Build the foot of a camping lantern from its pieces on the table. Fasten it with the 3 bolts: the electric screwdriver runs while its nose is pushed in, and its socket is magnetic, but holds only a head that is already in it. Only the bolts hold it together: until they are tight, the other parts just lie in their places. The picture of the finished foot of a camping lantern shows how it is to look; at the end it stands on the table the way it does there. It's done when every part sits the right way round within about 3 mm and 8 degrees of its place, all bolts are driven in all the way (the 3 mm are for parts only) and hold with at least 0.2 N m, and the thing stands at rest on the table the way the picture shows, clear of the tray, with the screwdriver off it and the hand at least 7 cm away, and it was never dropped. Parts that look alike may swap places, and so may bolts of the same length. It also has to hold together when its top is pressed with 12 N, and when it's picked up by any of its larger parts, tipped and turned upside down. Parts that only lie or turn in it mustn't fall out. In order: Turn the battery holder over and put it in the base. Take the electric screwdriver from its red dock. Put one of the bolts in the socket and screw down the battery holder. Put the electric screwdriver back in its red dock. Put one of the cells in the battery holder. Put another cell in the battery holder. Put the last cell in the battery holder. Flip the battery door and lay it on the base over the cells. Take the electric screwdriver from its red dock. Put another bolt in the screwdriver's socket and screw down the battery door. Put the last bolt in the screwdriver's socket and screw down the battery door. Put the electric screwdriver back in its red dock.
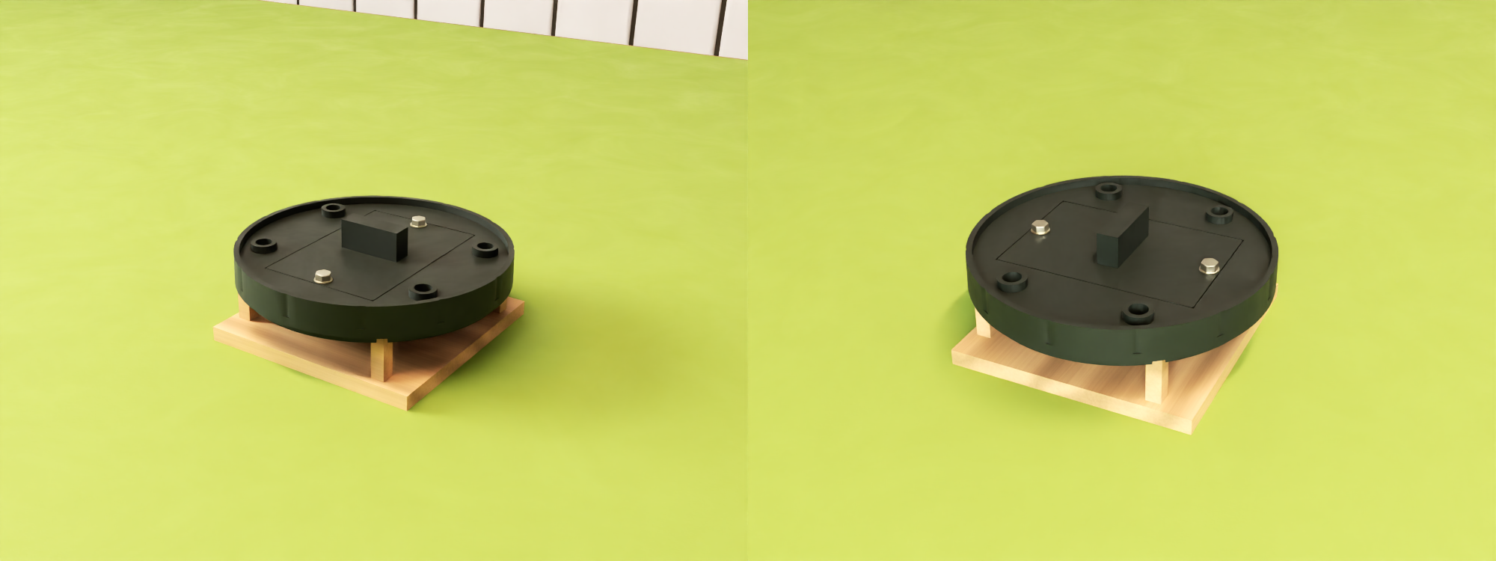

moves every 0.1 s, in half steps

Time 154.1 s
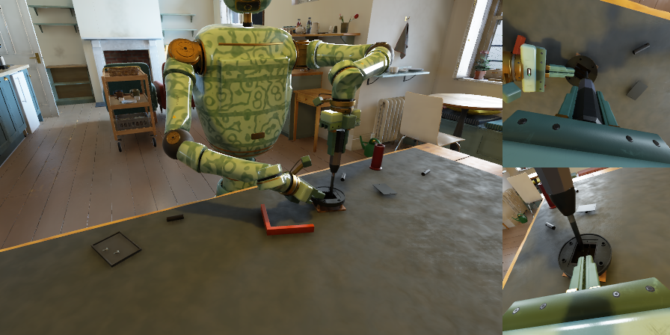C524 R551611446579549537542499409002e442570450 L561579451499600501590500544032e604514508

L502502502
L500502502
hold
L498500500
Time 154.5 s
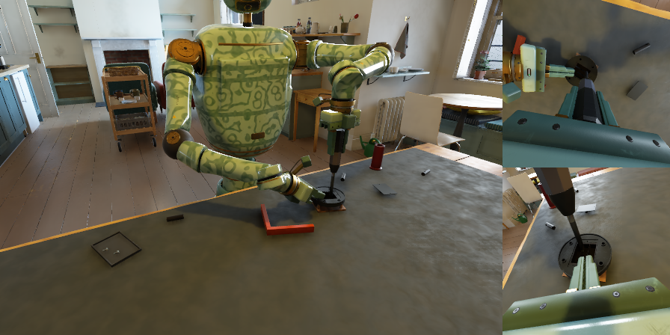C524 R551611446579549536542499409002e442570450 L561579452499600500590501544032e605514508

hold
L498502498
L500500498
L500500498
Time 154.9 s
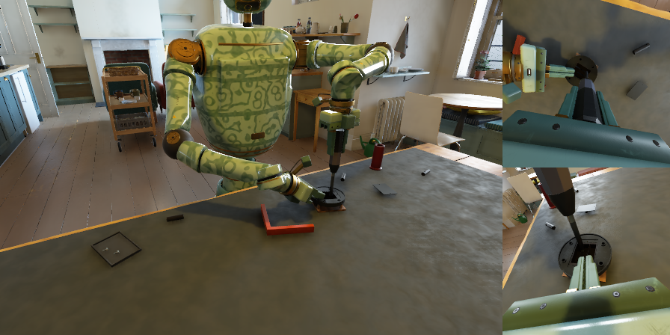C524 R551611446579549537542499409002e442570450 L560579451500600501590500544032e604514508

L502502498
hold
L502500498
hold
